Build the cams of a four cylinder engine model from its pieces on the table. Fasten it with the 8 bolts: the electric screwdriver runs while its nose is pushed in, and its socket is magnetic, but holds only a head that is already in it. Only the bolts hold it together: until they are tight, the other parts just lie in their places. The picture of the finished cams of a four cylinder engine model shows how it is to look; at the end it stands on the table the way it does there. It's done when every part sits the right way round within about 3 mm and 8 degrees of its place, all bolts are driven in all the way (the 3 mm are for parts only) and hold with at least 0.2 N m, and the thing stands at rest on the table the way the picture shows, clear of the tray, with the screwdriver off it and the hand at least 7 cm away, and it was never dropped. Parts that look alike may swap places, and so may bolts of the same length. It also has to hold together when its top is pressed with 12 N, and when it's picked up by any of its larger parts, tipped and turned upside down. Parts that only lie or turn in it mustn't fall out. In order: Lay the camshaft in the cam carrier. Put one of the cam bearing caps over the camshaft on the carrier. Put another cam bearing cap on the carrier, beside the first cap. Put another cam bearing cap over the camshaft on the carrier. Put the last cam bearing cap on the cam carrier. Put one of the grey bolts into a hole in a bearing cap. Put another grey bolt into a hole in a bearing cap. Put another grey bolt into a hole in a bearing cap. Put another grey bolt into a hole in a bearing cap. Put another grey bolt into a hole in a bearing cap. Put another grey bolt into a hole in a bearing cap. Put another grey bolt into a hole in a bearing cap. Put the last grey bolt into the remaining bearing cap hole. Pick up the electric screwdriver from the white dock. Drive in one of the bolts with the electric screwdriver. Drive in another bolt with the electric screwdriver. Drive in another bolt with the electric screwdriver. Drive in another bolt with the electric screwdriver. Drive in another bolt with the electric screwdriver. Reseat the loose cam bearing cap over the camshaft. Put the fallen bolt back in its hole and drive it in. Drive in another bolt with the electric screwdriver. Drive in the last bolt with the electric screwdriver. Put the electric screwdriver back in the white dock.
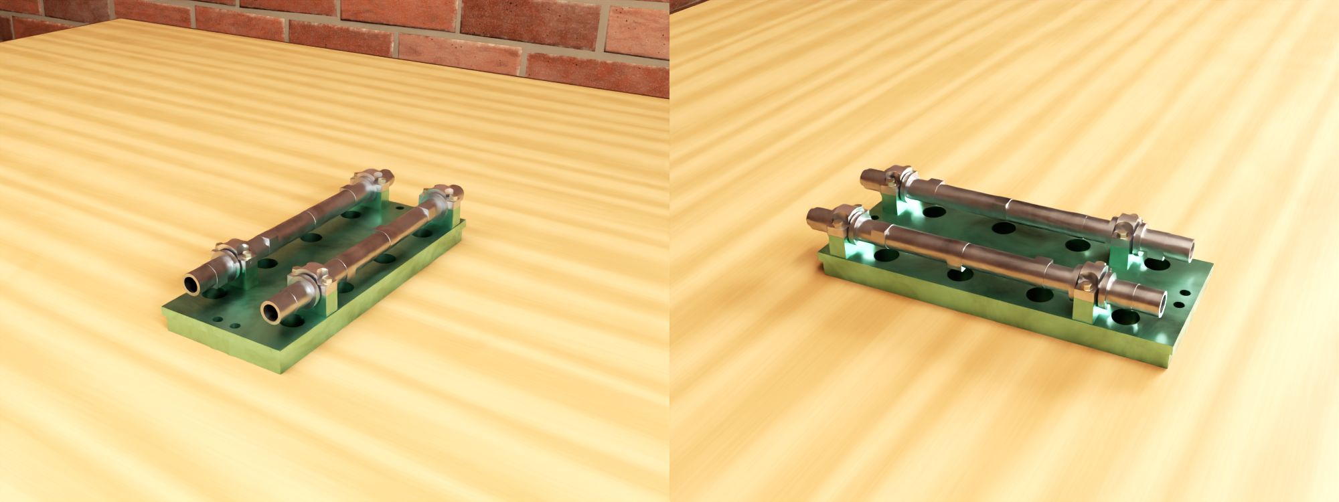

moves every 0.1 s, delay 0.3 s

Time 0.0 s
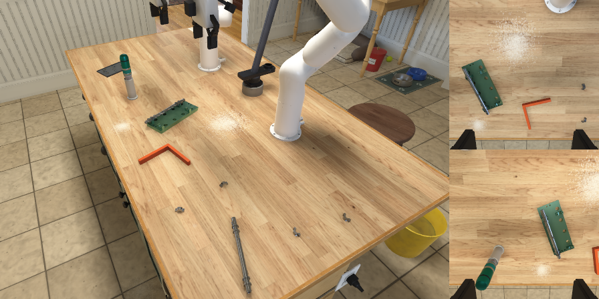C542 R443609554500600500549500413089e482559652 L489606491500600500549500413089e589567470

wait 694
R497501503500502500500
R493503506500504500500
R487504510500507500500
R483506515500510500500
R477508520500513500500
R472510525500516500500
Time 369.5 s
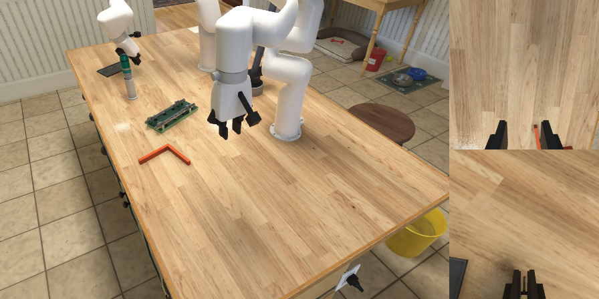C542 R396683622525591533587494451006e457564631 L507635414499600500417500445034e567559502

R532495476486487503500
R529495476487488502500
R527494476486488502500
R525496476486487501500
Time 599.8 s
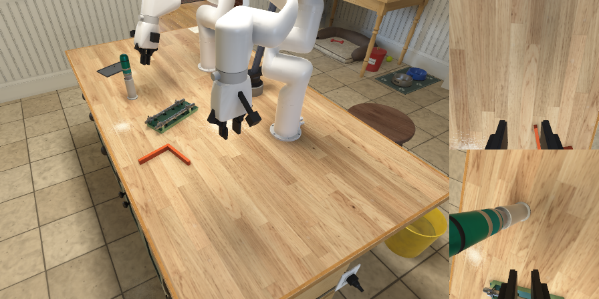C542 R419657566478595476562533572014e499560651 L507635414500600500417500445034e567559502

R466500536511504509503
R465503537512504508503
R466506537512504507503
R467509538512503506495
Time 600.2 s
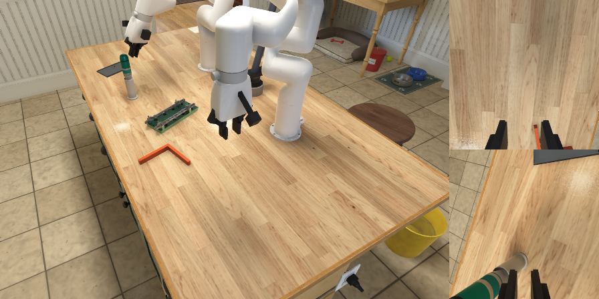C542 R401655584459591494560532573014e503561646 L507635414500600500417500445034e567559502

R468511536512503505500
R468514537512504504500
R470514535511504504500
R471518536511504502500
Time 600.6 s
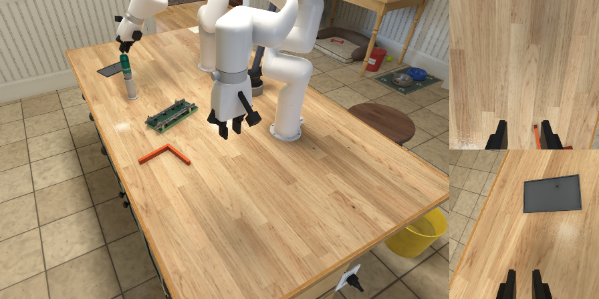C542 R386657601451586512561524575013e498560639 L507635414500600500417500445034e567559502

R473521536511504501500
R473523536510504501500
R476525533509503501500
R478527531509503500500
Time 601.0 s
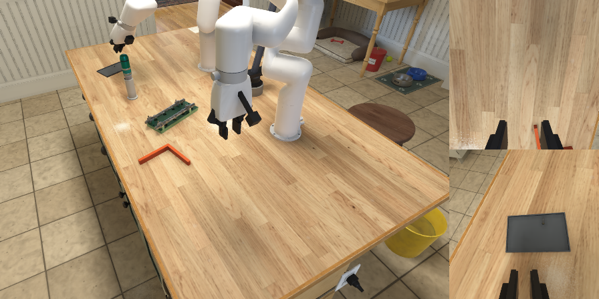C542 R373665617449581529565514575012e484558635 L507635414500600500417500445034e567559502

R481528526508503499500
R485525519505502500500
R489523515504502500500
R492517510
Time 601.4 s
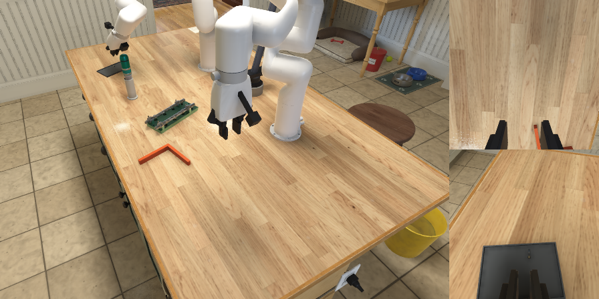C542 R364674630451577541568505573012e466561637 L507635414500600500417500445034e567559502

R496512504
R497506502
hold
hold
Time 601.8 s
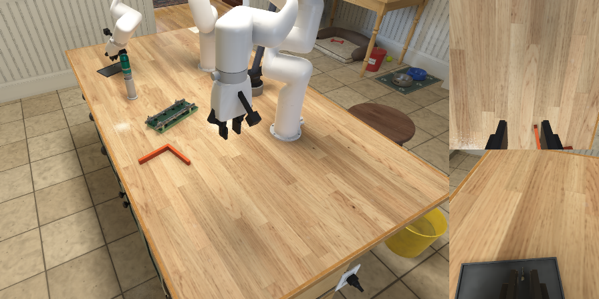C542 R359684638452574547570500571012e454565639 L507635414500600500417500445034e567559502

hold
hold
hold
hold
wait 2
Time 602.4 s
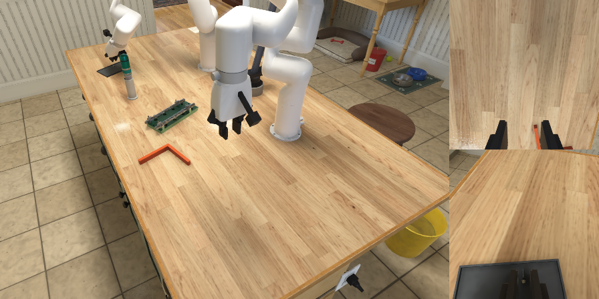C542 R359685638452574547570500571012e452566639 L507635414500600500417500445034e567559502

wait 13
R500501500
R499502501
R498505502500499500500
R496507503
R496510503500499500500
R496511502
R497511502500499500500
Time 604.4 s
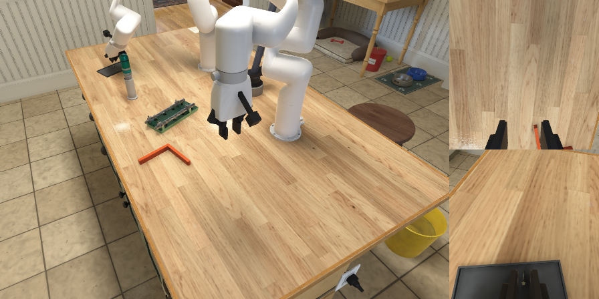C542 R358687638452574547570500572012e451566639 L507635414500600500417500445034e567559502

R499510501
R499507501
R500506500
R499504500
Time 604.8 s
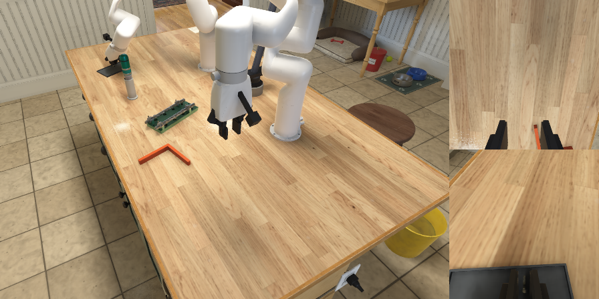C542 R356692639451574546569500573012e447569640 L507635414500600500417500445034e567559502

hold
hold
R500501500500500500494
R500501500500500500494
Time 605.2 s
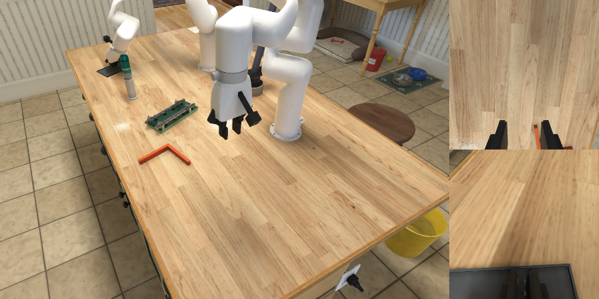C542 R356694639451574546569500573012e445570640 L507635414500600500417500445034e567559502

R500501500500500500494
R500501500500500500490
hold
hold
hold
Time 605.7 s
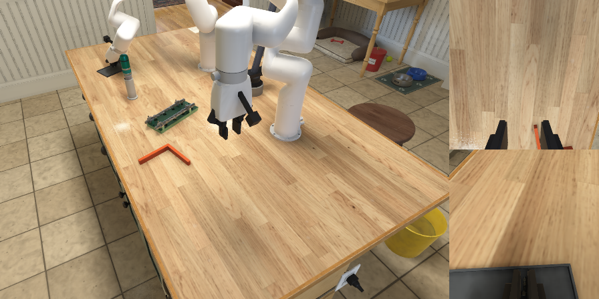C542 R356694639451574546569500573007e445570640 L507635414500600500417500445034e567559502

hold
hold
hold
hold
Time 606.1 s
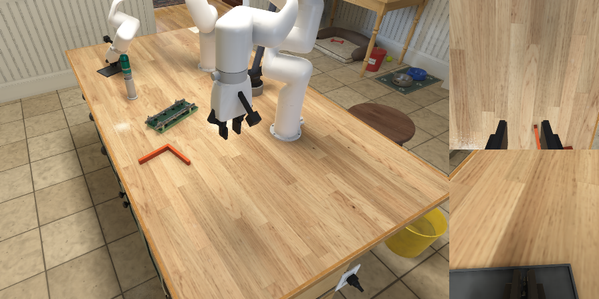C542 R356694639451574546569500573006e445570640 L507635414500600500417500445034e567559502

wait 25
R500499500
R501496500
R504492498501499499500
R508490496502497498500
R516487492503495497500
R523485489503493495500
R530485484504490493500
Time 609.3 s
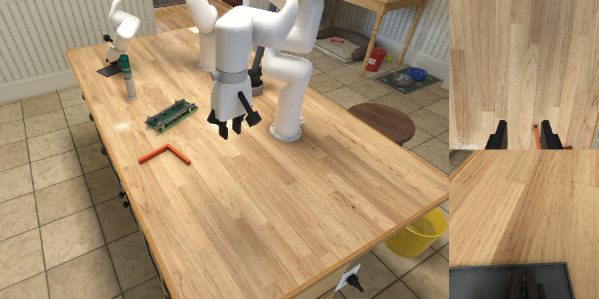C542 R357692639451574546568499574006e446569640 L507635414500600500417500445034e567559502

R536487482506488492500
R538487479506487492500
R538487479506487492500
R537489480507486491500
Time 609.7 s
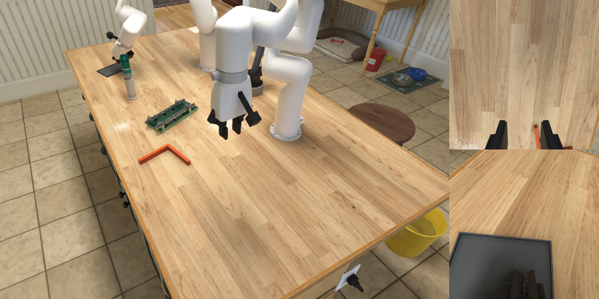C542 R369686633452576544557489581006e457564638 L507635414500600500417500445034e567559502

R537490479507485491500
R533490483507487491500
R532491483507486491500
R530492483507486492500
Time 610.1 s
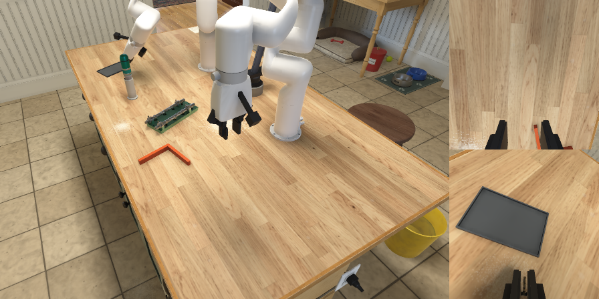C542 R385680623452577541536474590006e474559635 L507635414500600500417500445034e567559502

R529493483507486492500
R527493484507486492500
R525493485507486492500
R524493485507485492500
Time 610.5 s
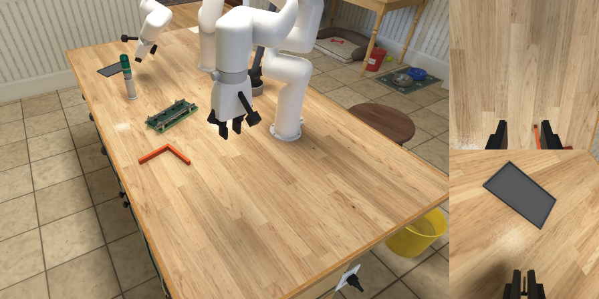C542 R399677616453579540512461591006e490559635 L507635414500600500417500445034e567559502

R522493484507485492500
R520494484508486492500
R519494483508486492500
R518495483508486492500
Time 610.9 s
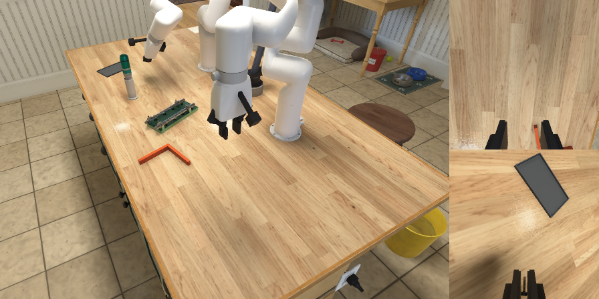C542 R411673609454580538486452587006e501560639 L507635414500600500417500445034e567559502

R516495483507486492500
R515496482507486492500
R513496482508486493500
R512497481508485493500
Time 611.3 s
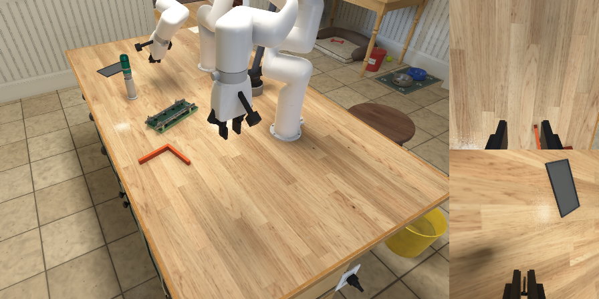C542 R419671601455581537462445575006e504561643 L507635414500600500417500445034e567559502

R511498481508485493500
R510498480508485493500
R509498480508486493500
R508499478508486493500
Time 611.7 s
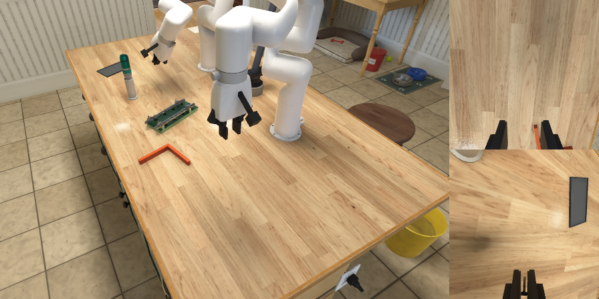C542 R425670593456582537441443557006e502560644 L507635414500600500417500445034e567559502

R507499478508486494500
R507499476508485494500
R506500475508485493500
R505501474509485493500
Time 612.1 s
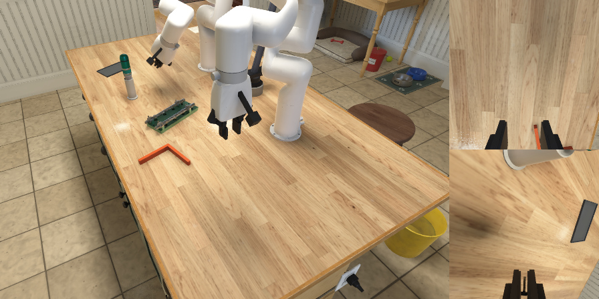C542 R429669584457582537425445535006e496559641 L507635414500600500417500445034e567559502

R504501472508485494500
R503501470508485494500
R502502471508486494500
R503503469509485495500
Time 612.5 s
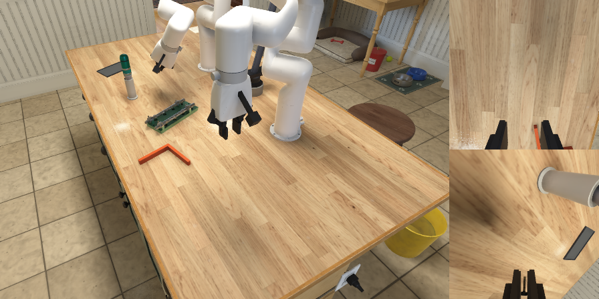C542 R431669573457582537414450509006e488559634 L507635414500600500417500445034e567559502

R503503466509485495500
R502503465509486495500
R502504463509485494500
R503504462509485495500
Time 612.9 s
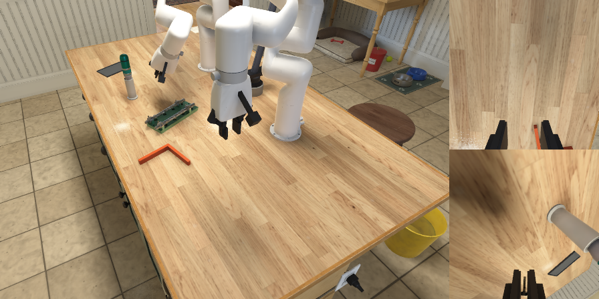C542 R432670559455581538410459483006e478560624 L507635414500600500417500445034e567559502

R502504461509486495500
R503505458509486495500
R502506457508486495500
R503507456508485495500
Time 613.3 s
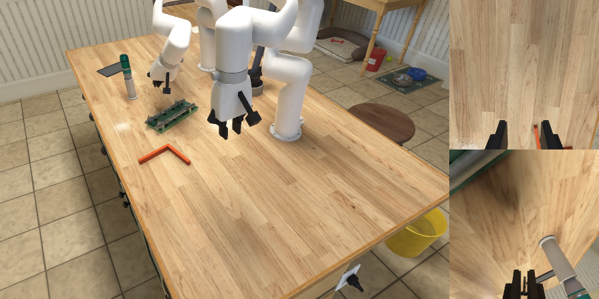C542 R433672542454580539414471458006e468566611 L507635414500600500417500445034e567559502

R502508455509486495500
R503510457509487496500
R503511458508488497500
R503513463506490498500
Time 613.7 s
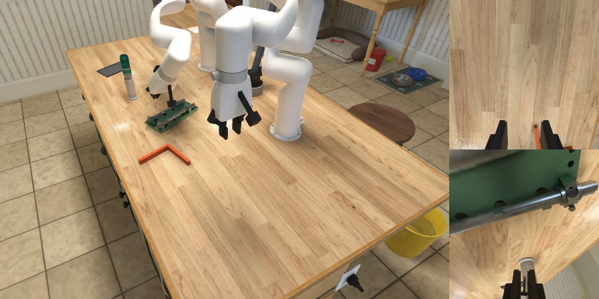C542 R434674523453579540423486438006e461577596 L507635414500600500417500445034e567559502

R501514473504492498500
R500514481503494499500
R501512489501497499500
R500510495
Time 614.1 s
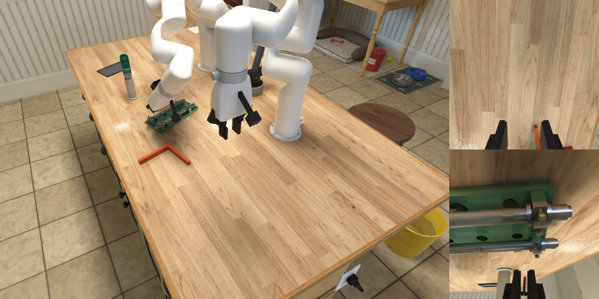C542 R434679508451577541433496426006e462592581 L507635414500600500417500445034e567559502

R498506499500499500500
hold
R501501500
hold
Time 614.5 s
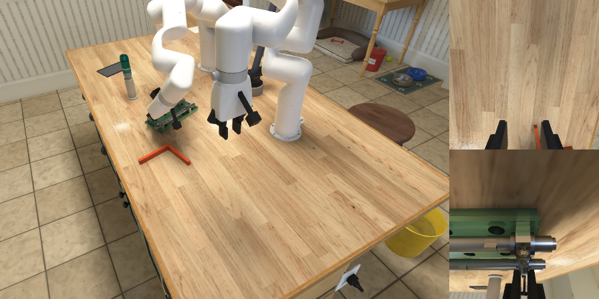C542 R434684502450577540437500422006e463600576 L507635414500600500417500445034e567559502

hold
hold
hold
hold
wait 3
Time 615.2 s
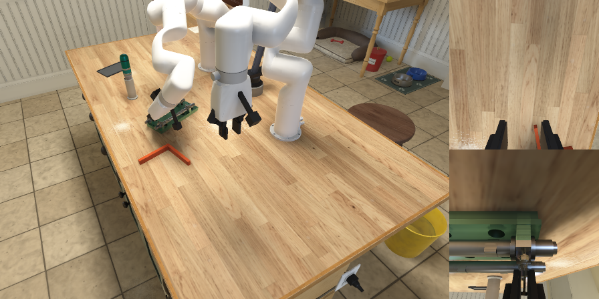C542 R434685502450577540437500422006e463600576 L507635414500600500417500445034e567559502

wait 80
R500501501502500499500
R501503501503500497500
R501505501
R500505500501501499500
R500506500
R499507501
R500504500
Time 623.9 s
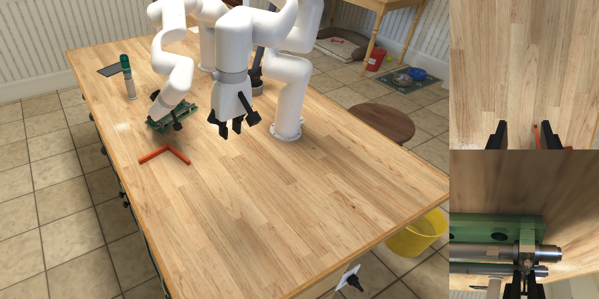C542 R435686503452577542437504422006e463601576 L507635414500600500417500445034e567559502

R499503500
R500502499
R500502499
R501502500
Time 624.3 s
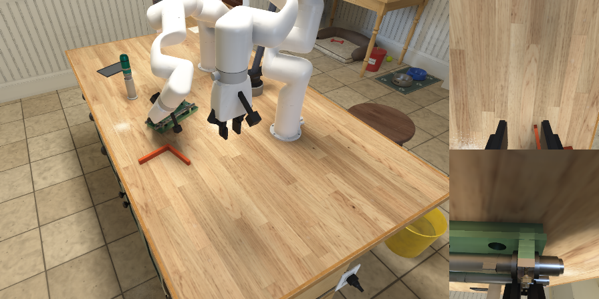C542 R435688503453577543437505423006e463603575 L507635414500600500417500445034e567559502

R501502501
R501502501
hold
R501503502
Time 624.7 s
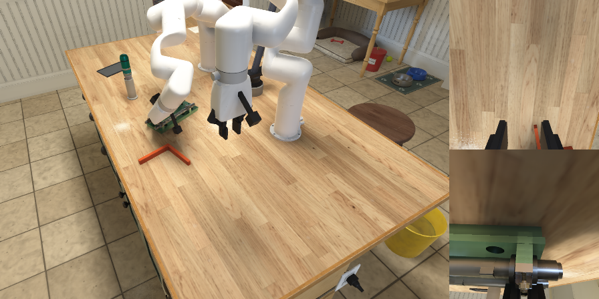C542 R435689502453577543437504423006e463604574 L507635414500600500417500445034e567559502

hold
R500503502
hold
R500503501
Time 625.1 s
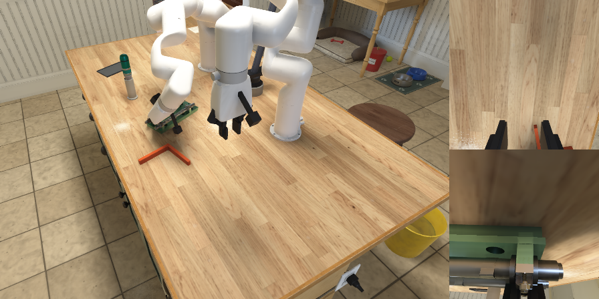C542 R435689502452577543437504422006e463603575 L507635414500600500417500445034e567559502

hold
hold
hold
hold
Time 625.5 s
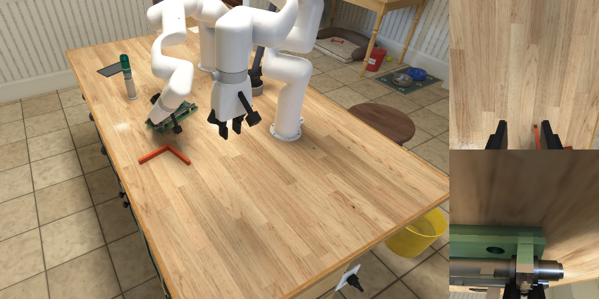C542 R435689502452577543437504422006e463604575 L507635414500600500417500445034e567559502

hold
hold
hold
hold
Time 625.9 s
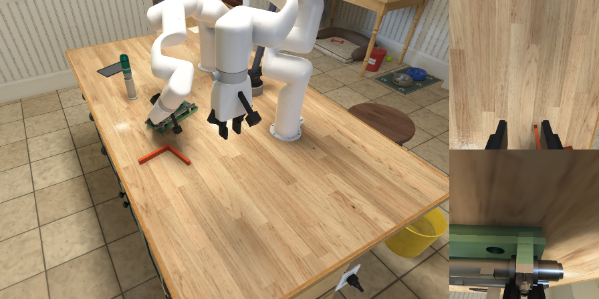C542 R435689502452577543437504423006e463604574 L507635414500600500417500445034e567559502

hold
Re518493498
hold
hold
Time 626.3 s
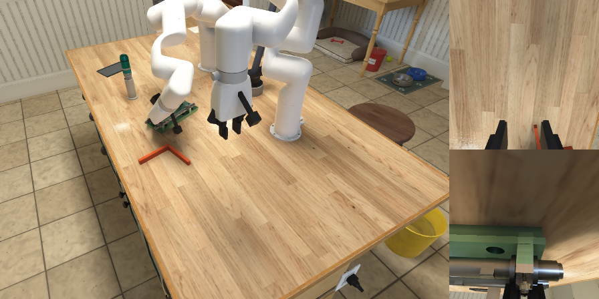C542 R435689502452577543437504423006e463604574 L507635414500600500417500445034e567559502

R500502500
R500501500500500500514
R500500500500500500509
R500499500
